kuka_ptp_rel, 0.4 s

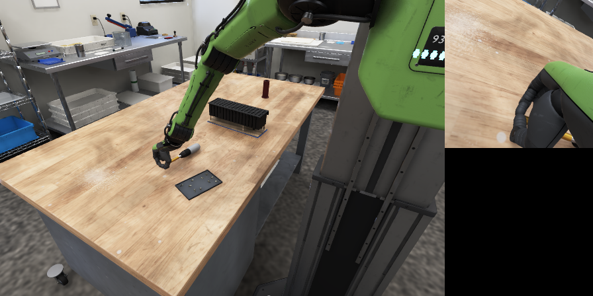R joints -54 49 57 -20 143, -45 -669 27, 11 -3 -99, -25 -97 0, 0, tips 17 39 106, 19 51 108, 6 44 65, -10 42 57. Torso joints 842. Base. Camera 493 -76 606, -72 -43 -54, -51 86 0

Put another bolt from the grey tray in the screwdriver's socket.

PTP_REL {A1 1.31, A2 -0.74, A3 -1.57, A4 0.30, A5 -0.45}
